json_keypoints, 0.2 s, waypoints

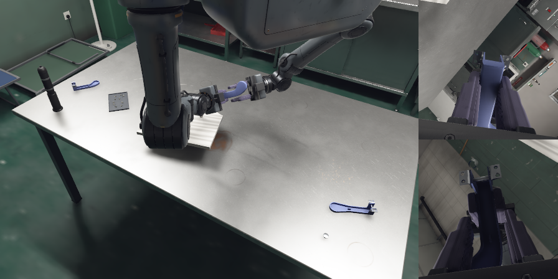R 358 -121 238, 9 99 -5, -60 1 -80, 40. L 373 -84 226, 49 -78 -38, 61 -1 80, 23. Base. Camera -474 406 900, 65 -33 -68, -45 -89 1
{"right": {"points": [346.8, -240.4, 243.8, 375.5, -121.4, 261.5, 339.6, -120.6, 213.6]}, "left": {"points": [314.7, 9.7, 272.6, 386.0, -84.8, 243.5, 360.0, -84.1, 209.4]}, "base": [0.0, 0.0, 0.000]}

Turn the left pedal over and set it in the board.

{"right": {"points": [344.6, -266.7, 245.3, 373.3, -147.7, 262.9, 337.3, -147.1, 215.0]}, "left": {"points": [314.7, 9.8, 272.8, 379.1, -84.6, 234.7, 367.0, -84.3, 218.8]}}
